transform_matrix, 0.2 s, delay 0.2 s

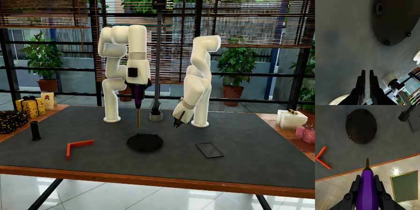R 566 -26 332, -1 0 -100, 28 96 -1, 29. L 327 160 105, -34 -34 -87, -18 -89 42, 9. Camera 1378 137 528, -95 -9 -29, -10 100 2
right matrix: -0.959 0.283 -0.009 0.566 0.283 0.959 -0.005 -0.026 0.007 -0.007 -1.000 0.332; gripper: 0.029
left matrix: 0.922 -0.181 -0.343 0.327 -0.302 -0.890 -0.343 0.160 -0.243 0.420 -0.875 0.105; gripper: 0.009

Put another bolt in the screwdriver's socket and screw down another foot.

right matrix: -0.959 0.283 -0.008 0.566 0.283 0.959 -0.005 -0.026 0.007 -0.007 -1.000 0.333; gripper: 0.000
left matrix: 0.911 0.307 -0.276 0.334 0.221 -0.927 -0.303 0.198 -0.349 0.215 -0.912 0.105; gripper: 0.010
